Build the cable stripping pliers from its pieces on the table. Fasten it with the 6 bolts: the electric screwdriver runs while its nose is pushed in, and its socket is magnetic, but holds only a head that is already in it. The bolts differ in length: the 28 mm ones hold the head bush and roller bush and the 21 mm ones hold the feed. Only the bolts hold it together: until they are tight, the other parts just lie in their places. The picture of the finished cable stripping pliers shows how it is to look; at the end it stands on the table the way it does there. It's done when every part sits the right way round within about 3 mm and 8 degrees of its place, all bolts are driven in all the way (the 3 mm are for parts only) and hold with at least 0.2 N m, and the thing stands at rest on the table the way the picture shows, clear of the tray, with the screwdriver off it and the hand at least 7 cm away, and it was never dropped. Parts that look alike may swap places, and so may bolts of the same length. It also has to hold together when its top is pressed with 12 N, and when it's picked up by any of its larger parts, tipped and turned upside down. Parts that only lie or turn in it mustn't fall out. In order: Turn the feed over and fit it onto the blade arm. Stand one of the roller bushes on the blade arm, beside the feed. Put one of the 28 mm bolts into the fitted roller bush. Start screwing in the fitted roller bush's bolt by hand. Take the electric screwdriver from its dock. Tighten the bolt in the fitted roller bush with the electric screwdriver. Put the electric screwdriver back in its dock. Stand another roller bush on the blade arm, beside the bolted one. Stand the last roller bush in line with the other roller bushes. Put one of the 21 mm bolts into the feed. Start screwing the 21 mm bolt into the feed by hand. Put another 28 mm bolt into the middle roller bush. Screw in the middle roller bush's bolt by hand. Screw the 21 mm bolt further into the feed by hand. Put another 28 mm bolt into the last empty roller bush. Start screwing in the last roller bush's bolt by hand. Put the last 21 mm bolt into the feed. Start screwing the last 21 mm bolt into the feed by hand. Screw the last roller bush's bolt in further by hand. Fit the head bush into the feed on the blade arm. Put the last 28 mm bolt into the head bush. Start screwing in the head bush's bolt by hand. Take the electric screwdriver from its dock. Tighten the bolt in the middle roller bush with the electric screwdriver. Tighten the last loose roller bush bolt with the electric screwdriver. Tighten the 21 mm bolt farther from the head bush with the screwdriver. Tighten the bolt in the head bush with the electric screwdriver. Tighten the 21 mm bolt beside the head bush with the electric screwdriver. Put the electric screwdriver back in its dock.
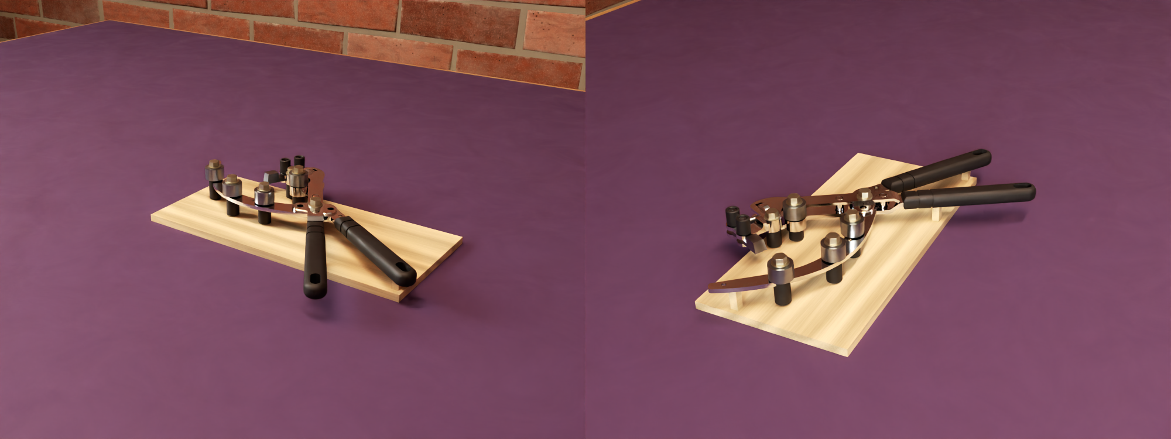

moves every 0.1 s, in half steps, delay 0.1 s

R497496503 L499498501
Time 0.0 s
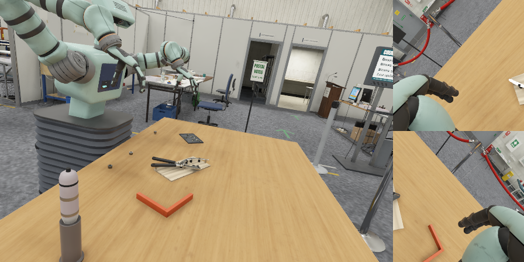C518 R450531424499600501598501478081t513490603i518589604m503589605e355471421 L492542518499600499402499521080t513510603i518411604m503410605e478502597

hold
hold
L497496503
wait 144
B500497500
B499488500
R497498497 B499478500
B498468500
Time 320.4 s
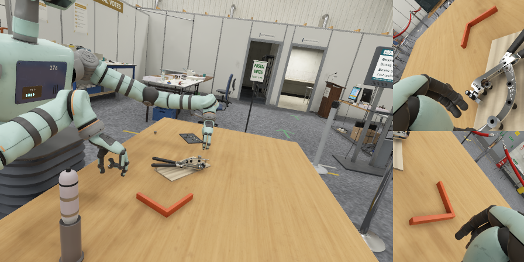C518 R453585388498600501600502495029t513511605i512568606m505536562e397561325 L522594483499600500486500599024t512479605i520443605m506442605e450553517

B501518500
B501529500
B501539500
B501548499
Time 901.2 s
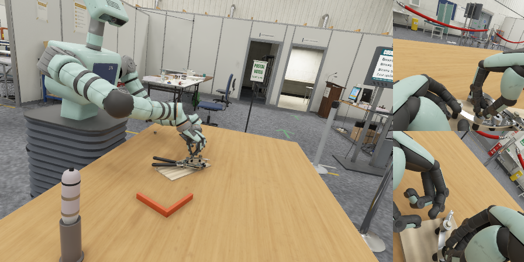C518 R510603480499600502595502468000t513534604i520547605m506546604e444546428 L511602492460549423411501546005t515473590i515448592m505464562e443589573

hold
hold
hold
hold
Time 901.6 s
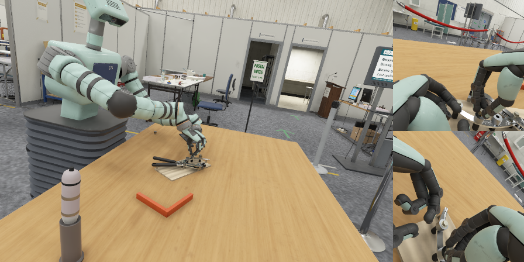C518 R510603480499600501592501461000t513534604i520546605m506546604e445546429 L511602492460549423411501546005t515473590i515448592m505464562e443589573

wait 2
Rt500499500i500501500m500502500
Rt500495501i500504501m500504501
Rt500493501i500505501m500506501
Ri500505501
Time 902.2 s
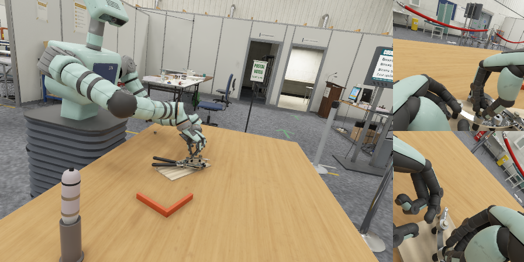C518 R510603480499600501592501461007t512530604i520549605m506550605e445546429 L511602492460549423411501546005t515473590i515448592m505464562e443589573

Ri500503500
hold
hold
R497496500500496500500
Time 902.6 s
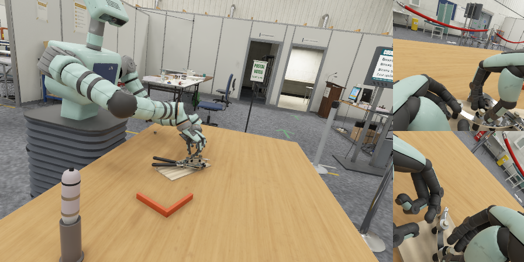C518 R510603480499600501592501461013t512527605i520552605m506552605e445546429 L511602492460549423411501546005t515473590i515448592m505464562e443589573

R497498500500478500500
R497498500500458500500e490490472
R499496499501436499500
R499496499503418500500
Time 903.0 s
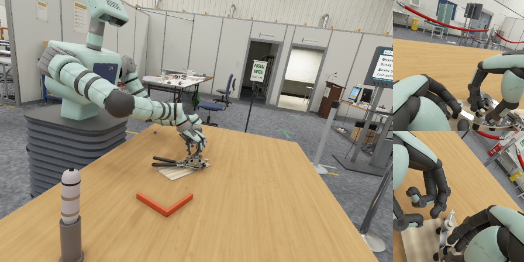C518 R510603480499600500600501491013t512527605i520552605m505552605e442544423 L511602492460549423411501546005t515473590i515448592m505464562e443589573

R499498499501410501500
R499496499501408501500
R499496499500408500500
R501494499501410499500
